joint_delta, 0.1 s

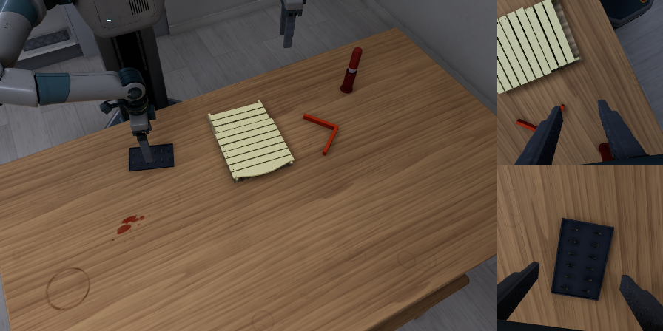R joints 97 29 -110 117 -93 72 15, 506 -100 84, 0 0 -100, -96 29 0, 118. L joints 98 68 -73 117 -76 109 -59, 481 401 307, 0 0 -100, -94 34 0, 52. Torso joints 658. Base. Camera 1363 -197 1133, -50 27 -82, 46 89 2

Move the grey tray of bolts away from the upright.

R479495490492476490512500 B500500500
